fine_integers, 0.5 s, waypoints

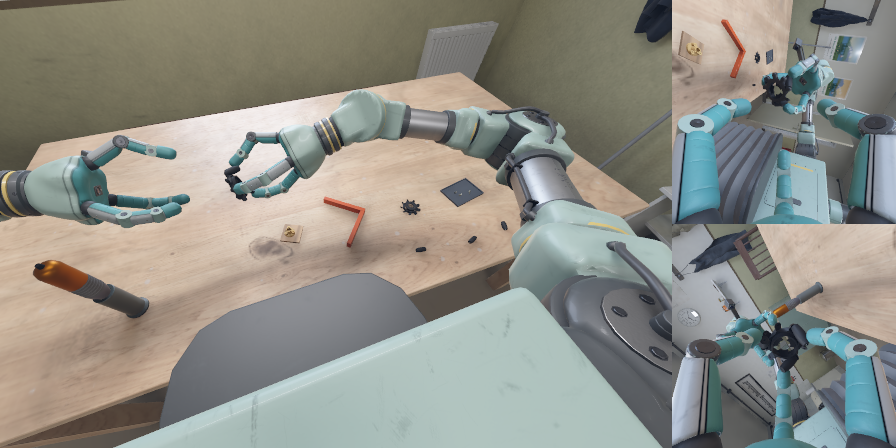R 440 27 1026, -2 95 -31, -84 -18 -51, 59, tips 0 -37 146, 32 19 146, -33 19 146. L 424 133 1058, 0 -97 -26, 59 -21 78, 84, tips 0 50 146, 43 -25 147, -43 -25 146. Base. Camera 94 -23 1331, 54 -19 -82, -33 -94 0
44012,2692,102594,-17186,9257,6896,5909,0,-3667,14633,3244,1878,14621,-3344,1901,14648,42449,13349,105826,17602,5759,-4475,8374,0,5007,14623,4331,-2491,14659,-4293,-2481,14645,0,0,0

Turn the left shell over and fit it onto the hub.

46006,352,93395,-23419,9473,3350,4416,0,-2644,14384,2030,1154,14273,-2033,1029,14252,41334,18299,100891,23680,7734,-2734,8376,0,4942,14616,4355,-2513,14661,-4372,-2421,14638,-2,-20,-3
